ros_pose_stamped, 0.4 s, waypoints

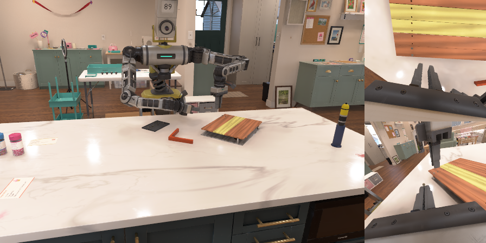R 370 138 101, -36 89 -27, 92 39 4, 2. L 367 269 112, 0 0 -100, 56 -83 0, 15. Base. Camera 1789 -300 559, -91 22 -34, 23 97 2
right_pose: {position: {x: 0.3699, y: 0.1376, z: 0.1009}, orientation: {x: -0.434, y: -0.670, z: -0.345, w: 0.493}}
right_gripper: {position: 0.0017}
left_pose: {position: {x: 0.3674, y: 0.2691, z: 0.1120}, orientation: {x: 0.957, y: 0.291, z: -0.002, w: 0.000}}
left_gripper: {position: 0.0150}
base: {forward: 0.0000, left: 0.0000, turn_left: 0.000}

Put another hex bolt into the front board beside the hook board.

right_pose: {position: {x: 0.3578, y: 0.1810, z: 0.0990}, orientation: {x: -0.427, y: -0.629, z: -0.362, w: 0.538}}
right_gripper: {position: 0.0000}
left_pose: {position: {x: 0.3670, y: 0.2027, z: 0.1418}, orientation: {x: 0.980, y: 0.201, z: 0.000, w: 0.000}}
